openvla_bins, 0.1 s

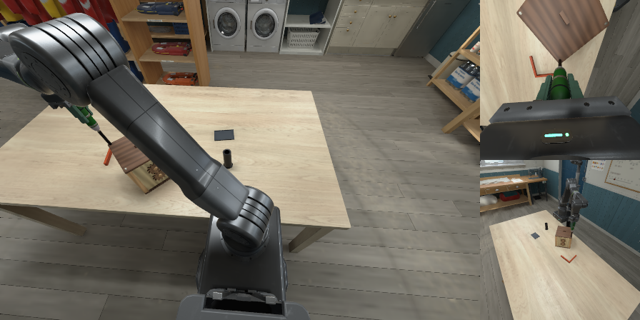R -540 -154 618, 0 59 81, 14 80 -59, 30. Base. Camera 742, 0 -59 -80

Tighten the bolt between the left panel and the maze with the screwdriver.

128 128 128 128 128 128 32 128 128 128
